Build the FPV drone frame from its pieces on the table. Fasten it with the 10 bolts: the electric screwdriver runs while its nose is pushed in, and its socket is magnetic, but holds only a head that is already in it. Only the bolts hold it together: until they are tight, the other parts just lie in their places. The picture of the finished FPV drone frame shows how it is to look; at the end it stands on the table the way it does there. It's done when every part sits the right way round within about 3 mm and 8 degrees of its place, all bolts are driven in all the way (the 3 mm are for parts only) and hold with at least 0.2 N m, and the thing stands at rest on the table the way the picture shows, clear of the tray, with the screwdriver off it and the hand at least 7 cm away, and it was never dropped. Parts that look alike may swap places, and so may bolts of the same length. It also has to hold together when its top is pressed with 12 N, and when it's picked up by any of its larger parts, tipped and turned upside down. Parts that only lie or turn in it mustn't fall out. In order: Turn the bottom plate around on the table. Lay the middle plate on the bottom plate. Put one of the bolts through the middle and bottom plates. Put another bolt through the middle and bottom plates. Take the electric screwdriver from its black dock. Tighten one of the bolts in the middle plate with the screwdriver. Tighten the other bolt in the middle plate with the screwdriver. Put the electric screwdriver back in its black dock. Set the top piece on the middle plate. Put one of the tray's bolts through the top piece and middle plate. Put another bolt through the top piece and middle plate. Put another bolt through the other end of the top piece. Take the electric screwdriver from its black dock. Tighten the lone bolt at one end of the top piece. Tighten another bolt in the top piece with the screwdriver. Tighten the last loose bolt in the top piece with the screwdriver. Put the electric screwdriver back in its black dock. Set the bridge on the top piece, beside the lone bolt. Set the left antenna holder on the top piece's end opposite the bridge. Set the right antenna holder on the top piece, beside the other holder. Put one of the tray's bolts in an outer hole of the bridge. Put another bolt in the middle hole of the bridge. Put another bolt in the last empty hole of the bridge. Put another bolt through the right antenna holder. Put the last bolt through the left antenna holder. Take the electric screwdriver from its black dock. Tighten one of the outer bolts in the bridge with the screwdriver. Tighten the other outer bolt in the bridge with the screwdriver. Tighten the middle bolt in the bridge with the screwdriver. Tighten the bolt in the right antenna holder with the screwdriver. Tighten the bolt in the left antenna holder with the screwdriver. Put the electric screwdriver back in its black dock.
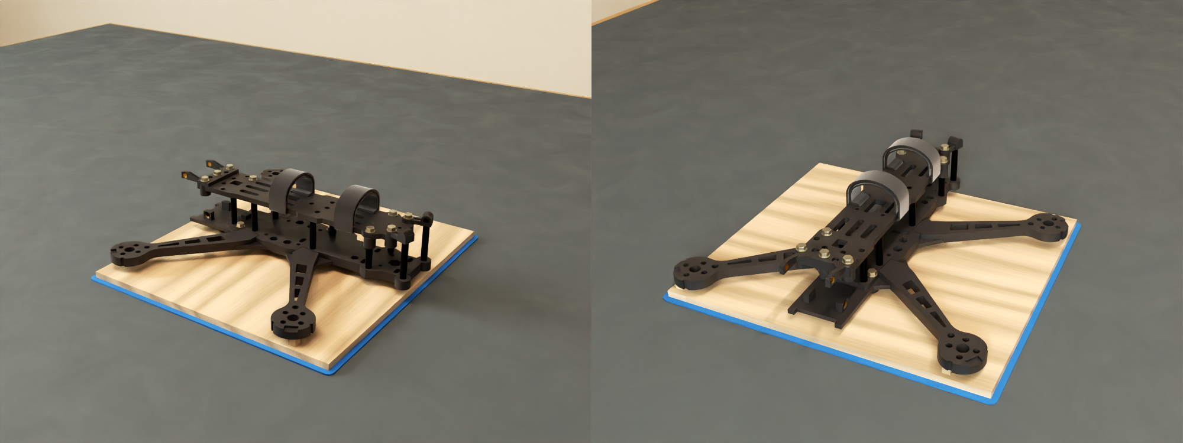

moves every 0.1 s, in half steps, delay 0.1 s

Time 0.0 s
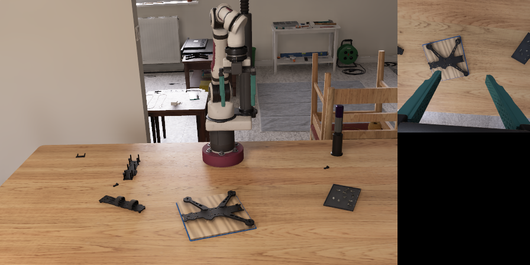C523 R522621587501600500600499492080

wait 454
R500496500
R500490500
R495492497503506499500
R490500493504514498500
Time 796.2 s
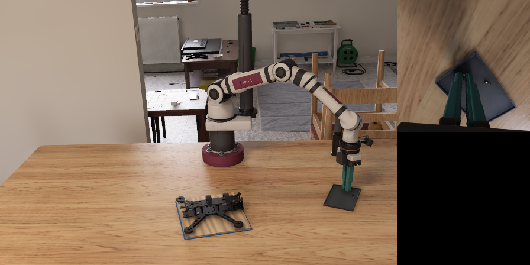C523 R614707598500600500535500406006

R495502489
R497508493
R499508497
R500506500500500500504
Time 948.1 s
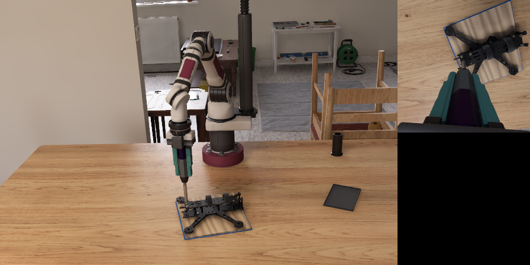C523 R477670568500600500596500473028

R503482499500498500500
R516476501500494500500
R532472502500490500500
R554474505502484501500
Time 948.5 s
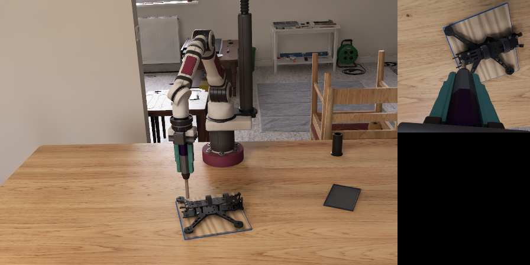C523 R480665569500600500597500477028

R572480508503478499500
R590488510501474498500
R600496512501470498500
R602500513501468498500
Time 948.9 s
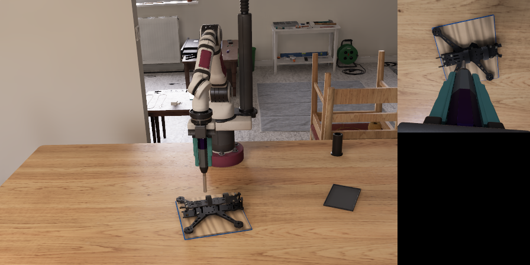C523 R495663570499600501600501493028

R596502515499470497500
R581508512499474497500
R563516507498480499500
R541522504498486499500
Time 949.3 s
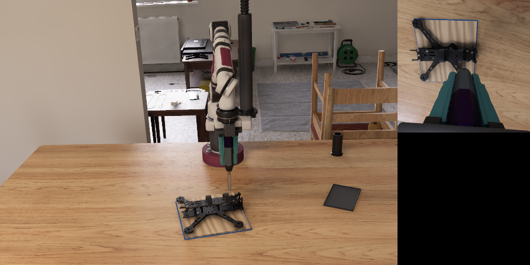C523 R515665573499600500599501515028

R522522503
R509518501
R502514501
hold
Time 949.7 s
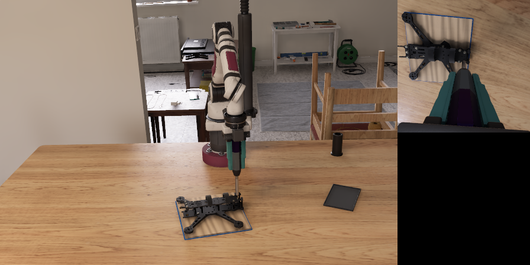C523 R518669573500600500598500517028

hold
hold
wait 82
R501502498
R502504497
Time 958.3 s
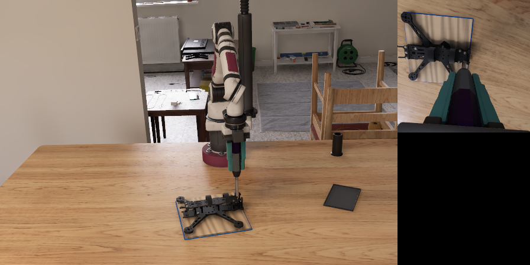C523 R518669573500600500598500517028

R501504498
R500504500
R500504500
R500504500
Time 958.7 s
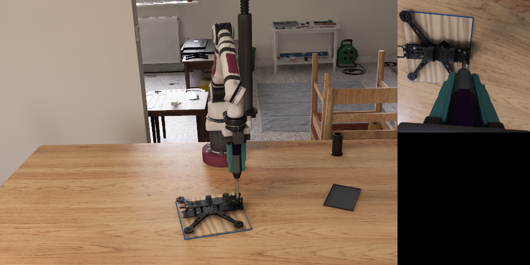C523 R519670573500600500598500517028

R500506500
R500508500
hold
hold
